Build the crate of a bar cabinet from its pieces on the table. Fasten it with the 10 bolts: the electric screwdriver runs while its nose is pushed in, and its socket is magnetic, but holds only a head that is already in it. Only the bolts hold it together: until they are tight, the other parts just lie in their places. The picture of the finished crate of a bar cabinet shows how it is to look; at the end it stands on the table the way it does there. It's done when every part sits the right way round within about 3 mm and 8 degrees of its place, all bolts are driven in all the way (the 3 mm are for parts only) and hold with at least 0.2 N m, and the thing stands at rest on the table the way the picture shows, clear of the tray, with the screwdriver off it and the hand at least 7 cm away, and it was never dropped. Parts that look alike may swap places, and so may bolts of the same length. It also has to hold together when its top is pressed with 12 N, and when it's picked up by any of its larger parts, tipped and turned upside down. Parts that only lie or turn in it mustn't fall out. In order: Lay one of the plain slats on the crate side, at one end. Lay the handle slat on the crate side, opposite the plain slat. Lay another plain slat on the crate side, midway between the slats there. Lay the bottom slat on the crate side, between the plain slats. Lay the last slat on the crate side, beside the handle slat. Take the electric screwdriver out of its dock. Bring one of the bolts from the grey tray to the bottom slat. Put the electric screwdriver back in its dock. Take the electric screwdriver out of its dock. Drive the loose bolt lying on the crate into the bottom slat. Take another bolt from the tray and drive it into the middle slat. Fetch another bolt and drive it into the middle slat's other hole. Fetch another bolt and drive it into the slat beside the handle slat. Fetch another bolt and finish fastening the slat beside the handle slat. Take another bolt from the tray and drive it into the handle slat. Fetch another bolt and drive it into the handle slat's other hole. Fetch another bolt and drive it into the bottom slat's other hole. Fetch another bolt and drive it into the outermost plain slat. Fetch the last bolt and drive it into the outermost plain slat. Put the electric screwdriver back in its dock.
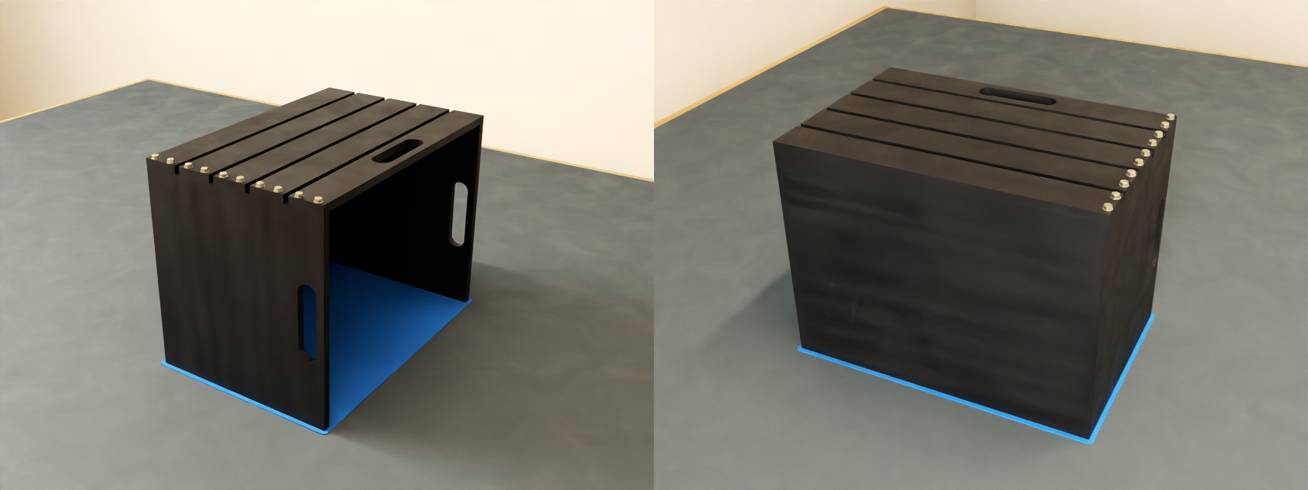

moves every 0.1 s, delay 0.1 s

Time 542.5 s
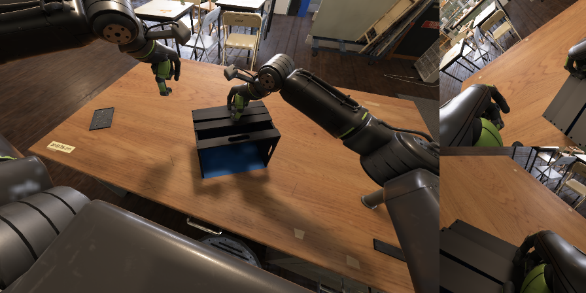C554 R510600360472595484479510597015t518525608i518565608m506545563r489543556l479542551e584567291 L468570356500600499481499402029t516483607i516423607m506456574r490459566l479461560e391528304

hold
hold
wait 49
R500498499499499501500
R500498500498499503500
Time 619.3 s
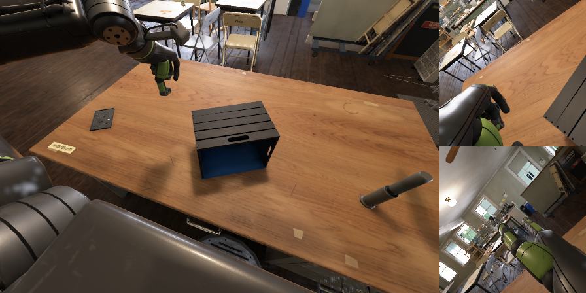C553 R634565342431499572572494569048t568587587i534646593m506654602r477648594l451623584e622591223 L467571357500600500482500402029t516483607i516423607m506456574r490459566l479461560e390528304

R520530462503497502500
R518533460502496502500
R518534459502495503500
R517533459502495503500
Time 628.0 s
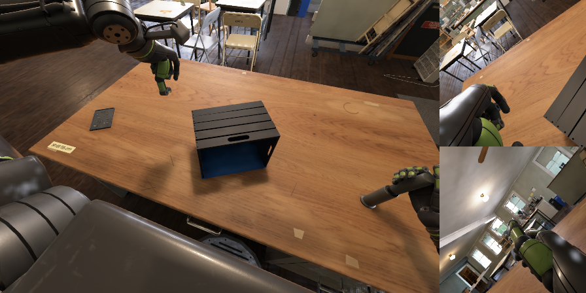C553 R622604301418487555557480580000t558599578i522569596m505570600r487566598l468565588e595617202 L467570357500600500482500402029t516483607i516423607m506456574r490459566l479461560e391528304

Ri500496497m500496497r500496497l501496498
Ri500495496m500495496r500496496l500496498
Rm500496496r500496496
Rl500498498
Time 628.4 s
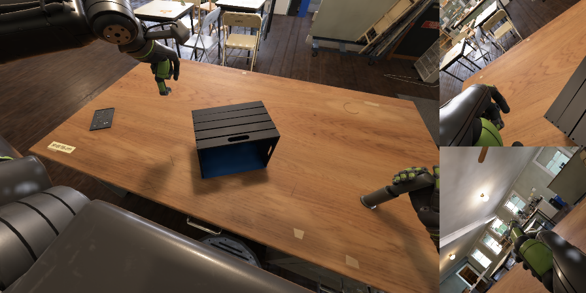C553 R622603301418487555557480580000t557599578i522564593m505563595r488561593l469563588e595617202 L467571357500600500482500402029t516483607i516423607m506456574r490459566l479461560e391528304

Rt502499501m500497497r500498498
R502500499497500501500t505498501i500497497m500497497r500498498
R502499501496500502500t506497502r500498498
R503498502495501503500m500498497r500498498
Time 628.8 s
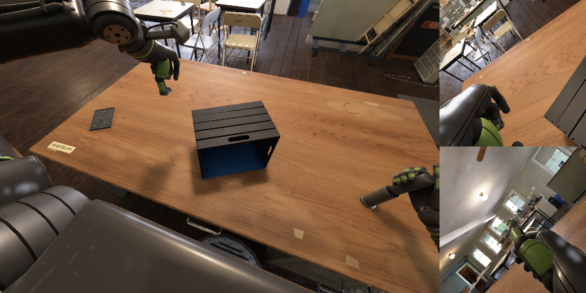C553 R622603301417487555556482581000t561597579i522563592m505560591r488558590l469562587e595617202 L467571357500600500482500402029t516483607i516423607m506456574r490459566l479461560e391528304

R503498503494501503500i500497497m500498497r500498498
R502498504494500503500m500498497r500498498
R502498505494500503500m500498497r500498498l501499499
R502498504495500503500i500498497m500498497r500498497l500499499
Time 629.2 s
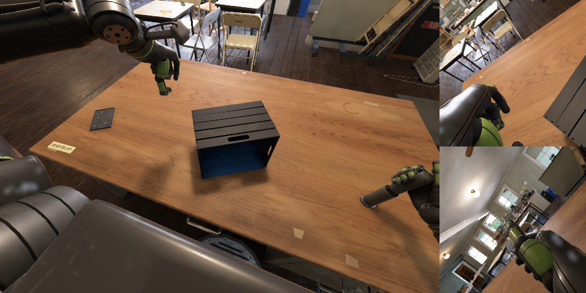C553 R622603304418487556557491581000t564595580i522560590m504557589r488555588l469561586e598615201 L467570357500600500482500402029t516483607i516423607m506456574r490459566l479461560e391528304

R501498504497500502500i500498497l500499499
R500498503499500501500i500498497m500498497r500498497l500499499
R500498503500500501500i500498497m500498497l500499499
R500498502i500498497m500498497r500498497l500499499
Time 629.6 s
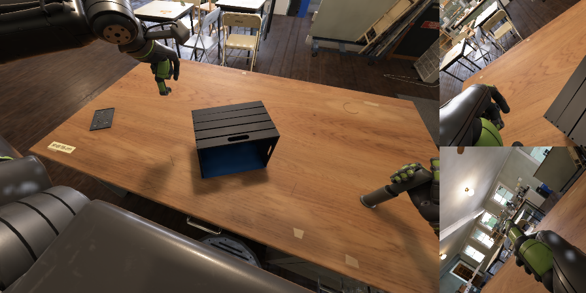C553 R623602305419487557558496582000t564595580i522558589m505555587r488553585l469560585e599614201 L467570357500600500482500402029t516483607i516423607m506456574r490459566l479461560e391528304

R500498503501500501500i500498497m500498497l501499499
R500498503i500498497m500498497
R500498503500499501500i500498497m500498497r500499497l500499499
R500498503500499501500i500498497m500498497r500499497l500499499
